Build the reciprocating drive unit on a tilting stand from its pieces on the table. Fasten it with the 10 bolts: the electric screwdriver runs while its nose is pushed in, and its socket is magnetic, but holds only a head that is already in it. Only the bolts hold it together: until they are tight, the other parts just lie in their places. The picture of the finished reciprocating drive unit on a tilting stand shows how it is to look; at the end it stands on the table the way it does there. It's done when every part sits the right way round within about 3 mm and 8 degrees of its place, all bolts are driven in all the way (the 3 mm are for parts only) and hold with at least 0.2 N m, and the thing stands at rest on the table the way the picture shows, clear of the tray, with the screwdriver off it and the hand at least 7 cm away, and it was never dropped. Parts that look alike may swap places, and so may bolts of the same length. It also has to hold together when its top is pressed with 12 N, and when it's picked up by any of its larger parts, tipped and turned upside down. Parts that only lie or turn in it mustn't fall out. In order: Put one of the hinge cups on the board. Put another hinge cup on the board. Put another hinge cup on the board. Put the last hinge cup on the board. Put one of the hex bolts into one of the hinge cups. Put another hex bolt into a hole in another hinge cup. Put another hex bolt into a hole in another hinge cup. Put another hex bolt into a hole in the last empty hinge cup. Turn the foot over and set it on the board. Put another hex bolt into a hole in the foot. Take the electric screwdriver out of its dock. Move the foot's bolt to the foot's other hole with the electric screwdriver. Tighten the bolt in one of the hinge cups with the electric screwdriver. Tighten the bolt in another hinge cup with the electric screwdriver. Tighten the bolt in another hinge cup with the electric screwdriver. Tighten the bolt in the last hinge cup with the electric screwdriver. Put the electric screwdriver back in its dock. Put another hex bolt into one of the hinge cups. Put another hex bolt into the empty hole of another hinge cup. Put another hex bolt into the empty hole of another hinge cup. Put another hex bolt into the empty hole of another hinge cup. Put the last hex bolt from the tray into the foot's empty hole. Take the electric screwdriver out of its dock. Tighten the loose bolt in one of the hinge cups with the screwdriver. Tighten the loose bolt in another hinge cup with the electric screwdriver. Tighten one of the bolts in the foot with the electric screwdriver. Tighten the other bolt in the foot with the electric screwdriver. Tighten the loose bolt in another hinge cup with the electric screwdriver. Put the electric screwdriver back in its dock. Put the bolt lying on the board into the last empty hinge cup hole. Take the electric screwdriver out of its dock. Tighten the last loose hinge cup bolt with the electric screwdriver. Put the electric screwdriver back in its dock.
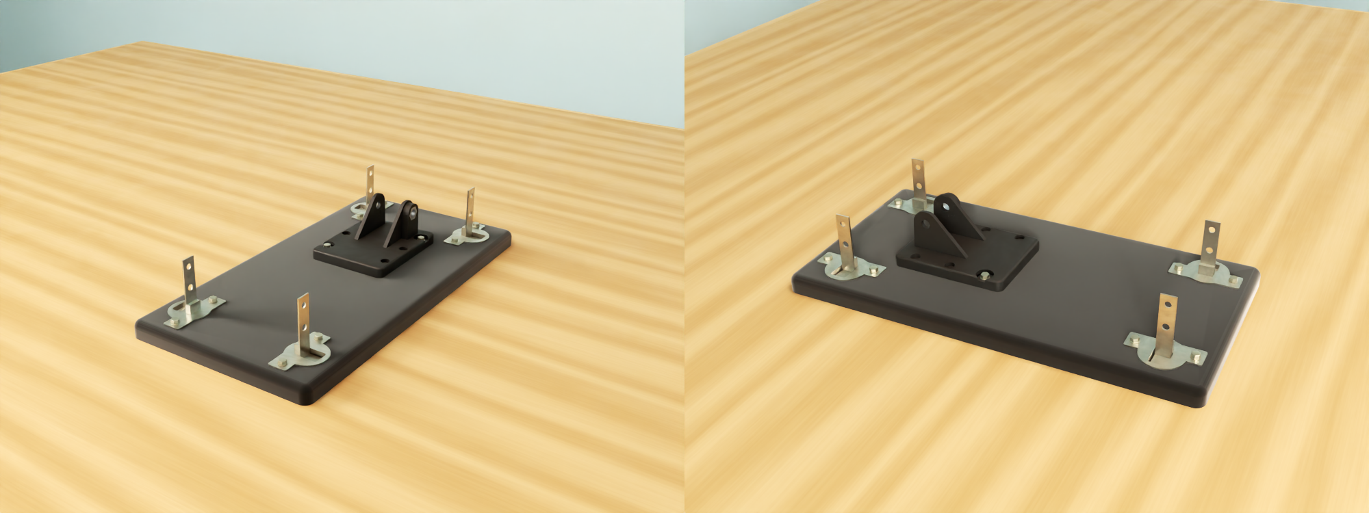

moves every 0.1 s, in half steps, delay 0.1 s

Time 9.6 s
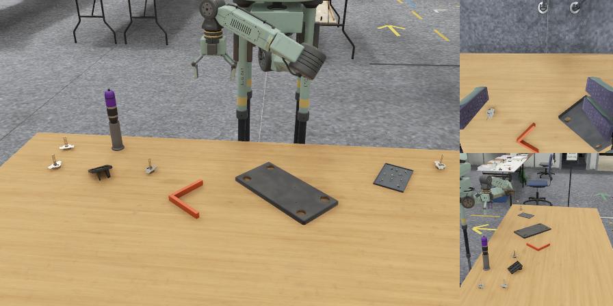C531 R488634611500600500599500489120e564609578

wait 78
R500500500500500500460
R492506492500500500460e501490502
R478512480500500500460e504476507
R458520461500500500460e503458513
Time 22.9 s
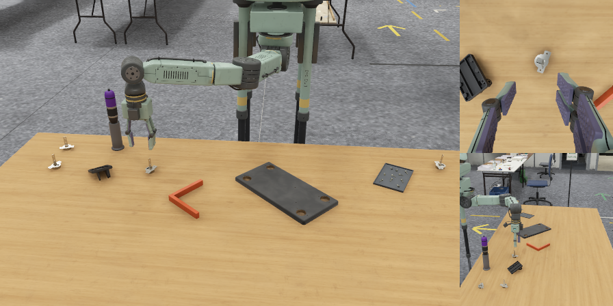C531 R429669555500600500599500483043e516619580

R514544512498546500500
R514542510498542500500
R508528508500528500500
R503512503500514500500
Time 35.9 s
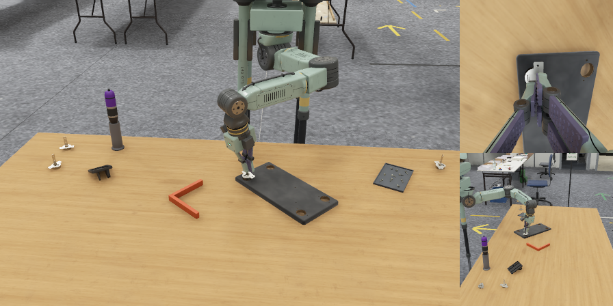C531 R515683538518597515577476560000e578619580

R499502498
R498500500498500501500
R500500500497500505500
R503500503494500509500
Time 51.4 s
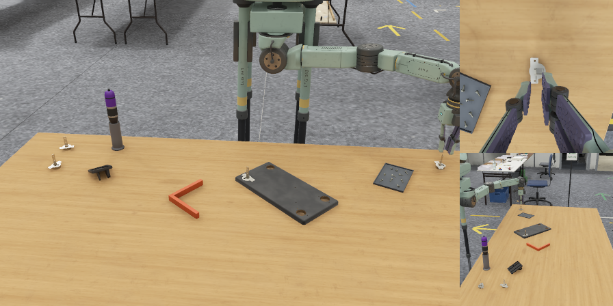C531 R682679558500600499599500489015e632624633

R498534500499500496500
R498536501499500496500
R498532501
R498522500
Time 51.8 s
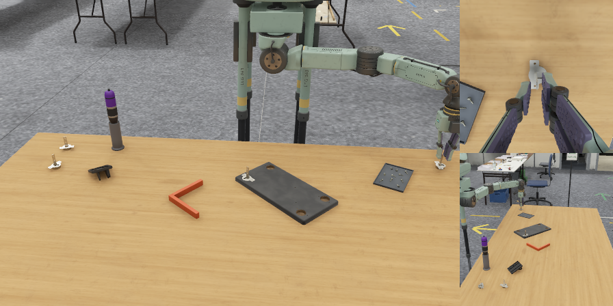C531 R682686558502600499599498489015e633627635

R500512500
R500506502
R500502500
hold
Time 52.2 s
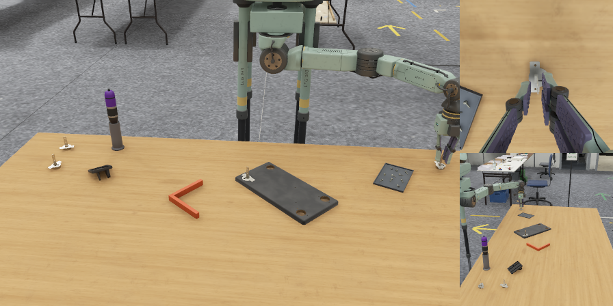C531 R682687558502600499599498489015e633628636

R500500500500500498485
hold
hold
hold
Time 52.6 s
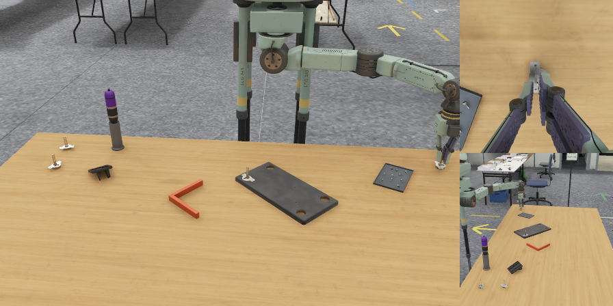C531 R682687558503600499599497489001e633628636

hold
hold
hold
hold
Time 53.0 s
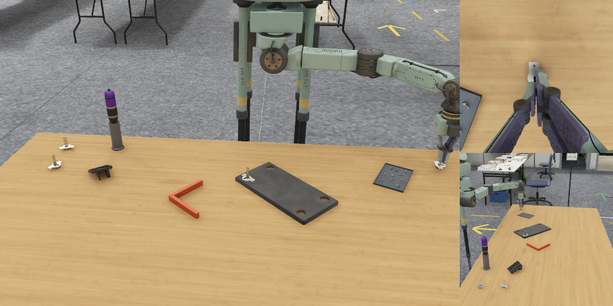C531 R682687558503600499599497489000e633628636

hold
hold
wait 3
R500492500
R500484500
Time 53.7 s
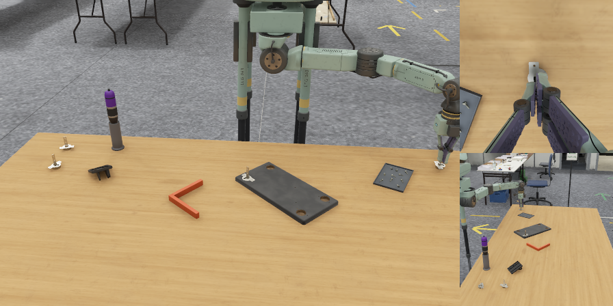C531 R682686558503600499599497489000e633628636

R500472500
R502462499
R502460499
R500470498
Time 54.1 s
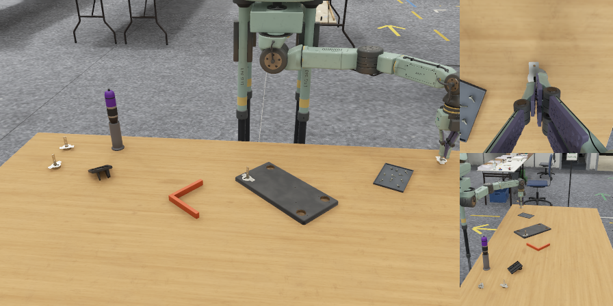C531 R682679558503600499599497489000e632625635

R498486500
Re499490498
hold
hold
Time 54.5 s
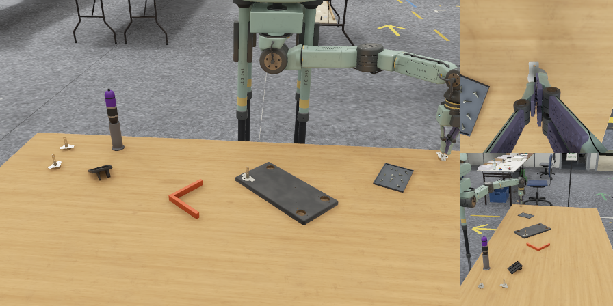C531 R682678558503600499599497489000e632623635

hold
hold
R500500500
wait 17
R489498495500498502500
R472498489500494502500
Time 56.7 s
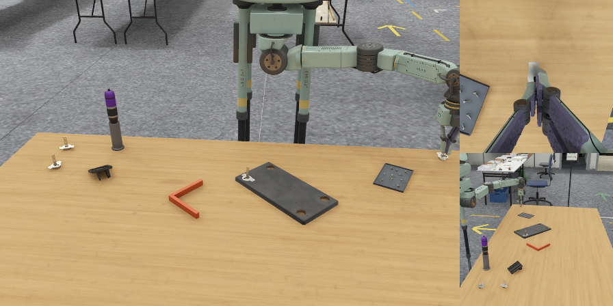C531 R682678558502600499599498490000e632623635

R446498478497490503500
R422498466497484505500
R407498459496480507500e501498504
R399498450496478507500
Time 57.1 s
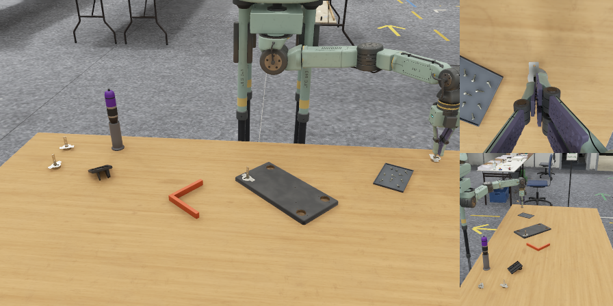C531 R667677552500600497600500500000e633624637

R399498450496480507500
R395498449496480509500e494502482
R398498452498480510500
R400496455498480508500
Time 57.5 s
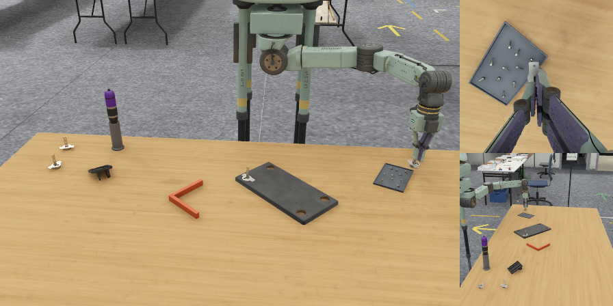C531 R649677543496600495599505513000e632624634

R398492454498478508500e492498475
R401494457496478507500
R399496457496480509500
R401502457498480510500e485502468
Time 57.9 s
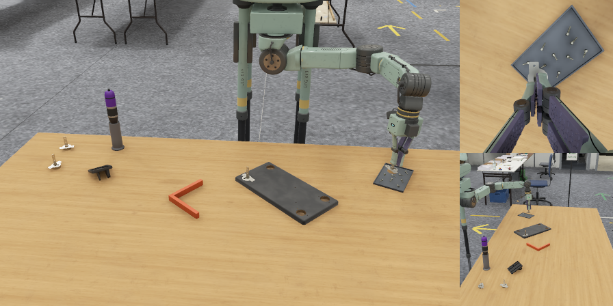C531 R625676533491599491595511529000e630624628

R402498455498480508500
R399494457498478508500
R401494457498480508500
R400498453500480510500e475498453
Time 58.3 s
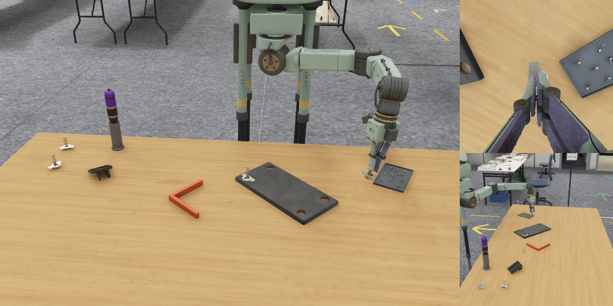C531 R605675524487599489589516543000e626624620

R401498451500480510500
R401496451498478510500
R406500456498480508500
R419502461499484506500e469500459
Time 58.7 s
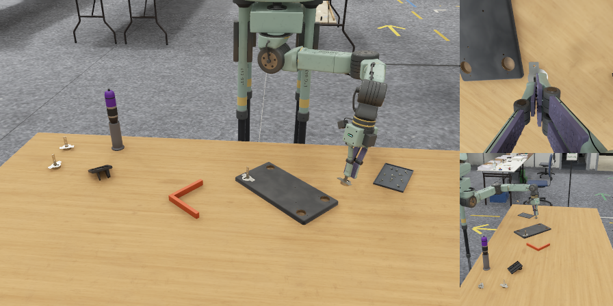C531 R584675515483598487580522555000e619624610

R443510474499488506500
R466518486
R487520493
R499520498
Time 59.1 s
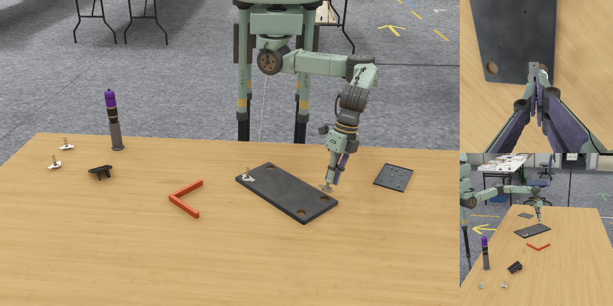C531 R576678511481597485577524560000e616626606

R500514500500500500500
hold
hold
hold
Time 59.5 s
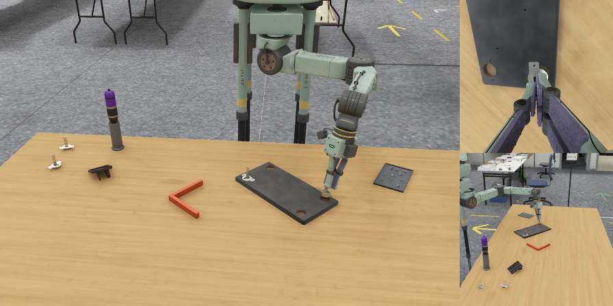C531 R576680511481597485577524560000e616627606

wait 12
R502504500
R502508500
R502510500
R500510500
R500510500
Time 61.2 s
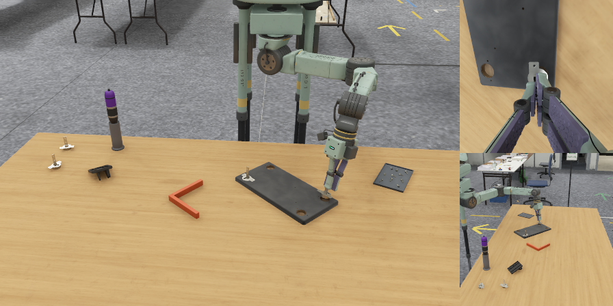C531 R576682511481597485577524560000e616628606

R500510500
R500508500
R500506500
hold
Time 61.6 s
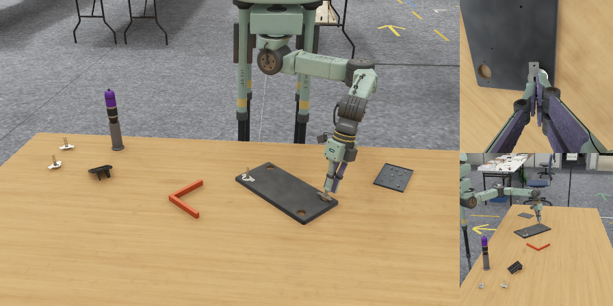C531 R576684511481597485577524560000e616629606

R501502502
hold
R501502502502500499500
R500500500505500495500e492486490
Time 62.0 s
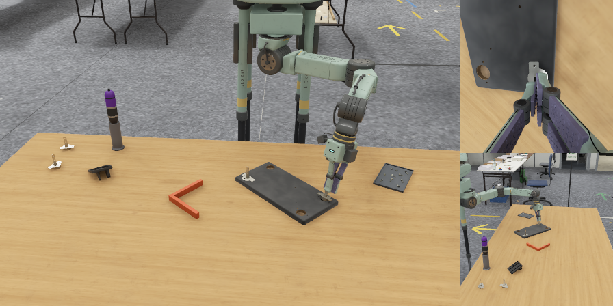C531 R576684511481597486577523560000e616629606

R499500498506500491500
R499500498509500490500
R497504497509500488500
R497502497509500488500
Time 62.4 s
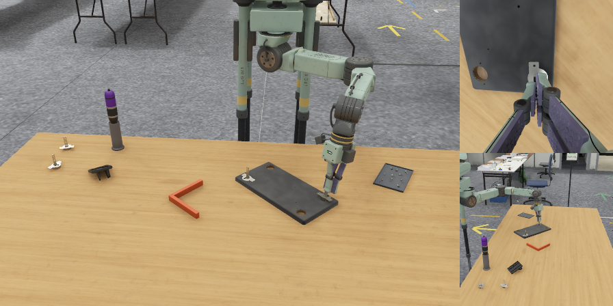C531 R576684511488599491578515561000e613626602

R496500499509500488500
R496500499509500490500
R496502499509500490500
R499502498506500491500
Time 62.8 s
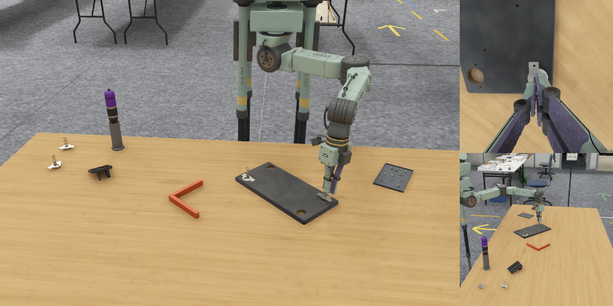C531 R575685510497600498579504561000e608624597

R499504498506500491500
R500504498
R500504498503500497500
R500504498
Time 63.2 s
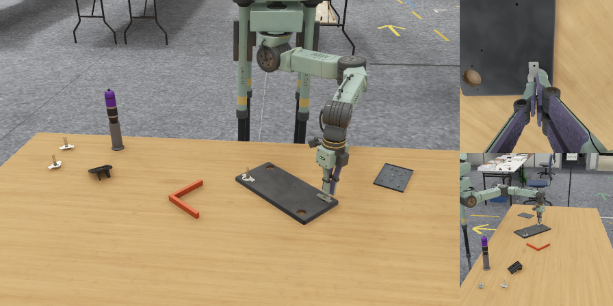C531 R575685510499600500579500561000e605624595

R500506498
R500506498
R500504500
R500504500
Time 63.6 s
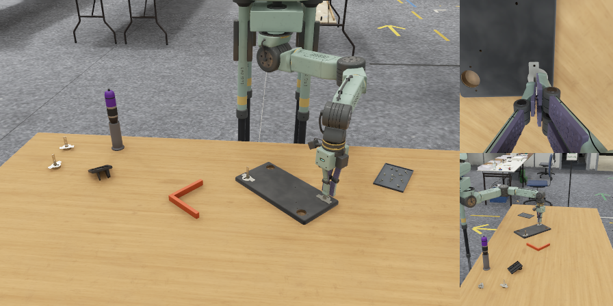C531 R575686510500600501579500561000e605624595

hold
R500506500
R500506498
R500500500
hold
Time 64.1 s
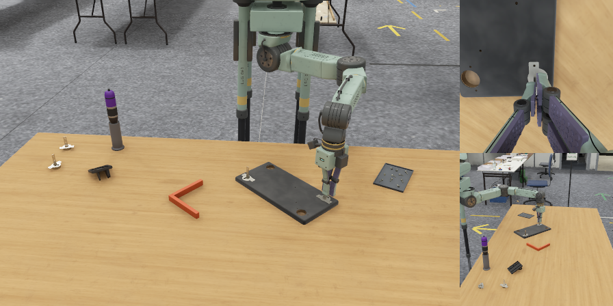C531 R575686510500600500579500561000e605624595

hold
hold
hold
hold
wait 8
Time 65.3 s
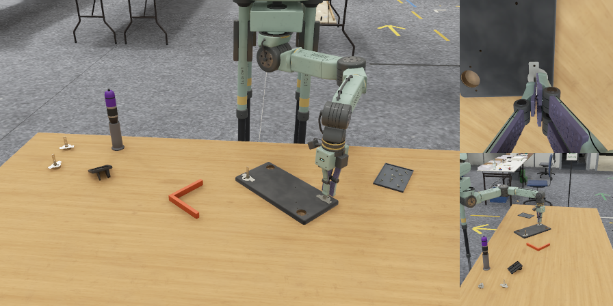C531 R575686510500600500579500561000e605624595

hold
hold
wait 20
R500502500500500500514
R500502500500500500512
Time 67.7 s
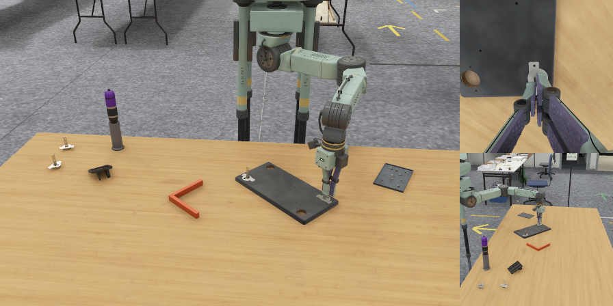C531 R574686510500600500579500561000e605624595

hold
hold
R500492500
R502482499
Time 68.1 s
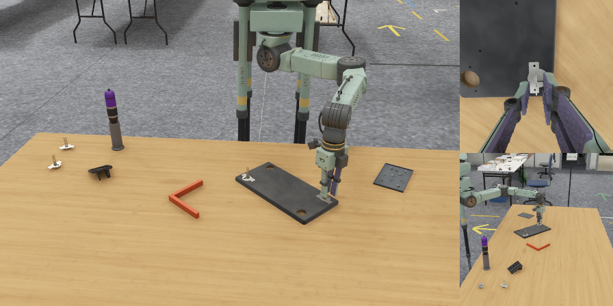C531 R574686510500600500579500561018e605624595

R500466498
R499454498
R496440499
R500428502e494460501
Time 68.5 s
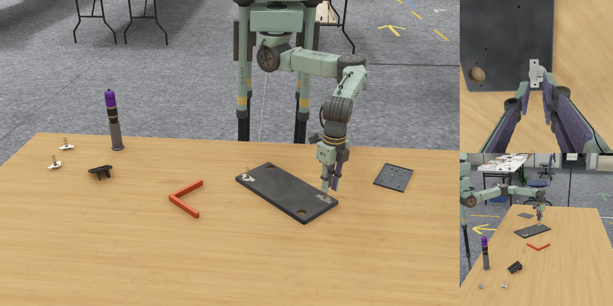C531 R574679509500600500579500561018e604620595

R499428504
R500442502
R500464500
hold
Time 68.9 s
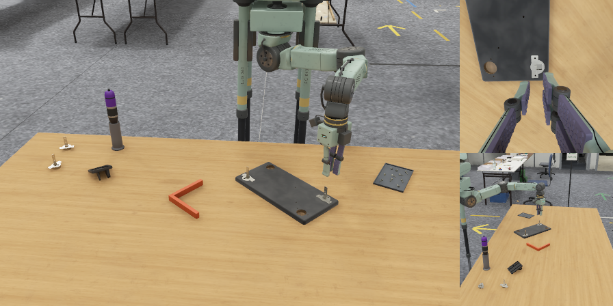C531 R574665510500600500579500561018e603614595

hold
hold
hold
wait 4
B502498500
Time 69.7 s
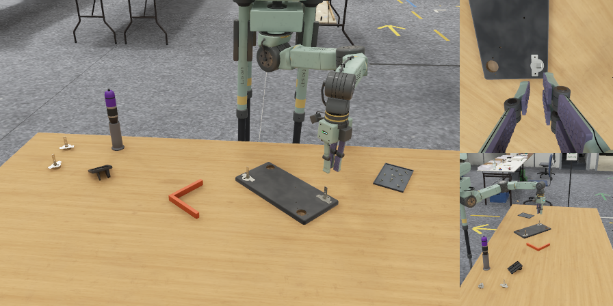C531 R574665510500600500579500561018e603614595

B506493500
B512486500
B518478500
B522472500
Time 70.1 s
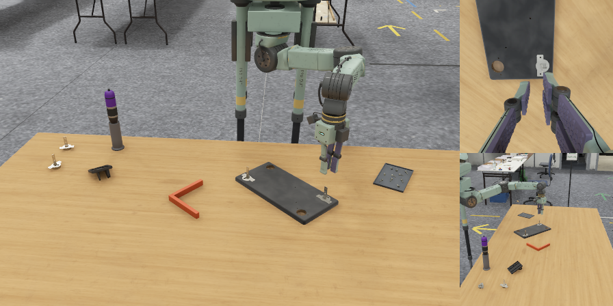C531 R569664506500600500579500561018e598614591

R498500500 B526467501
B530463501
B533460501
B536457500
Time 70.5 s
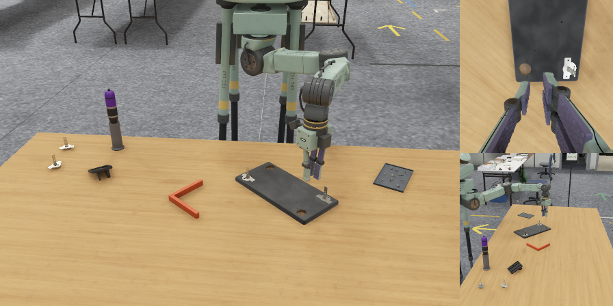C531 R551664495500600500579500562018e582614581

B535457500
B535458500
B534459501
B531462501
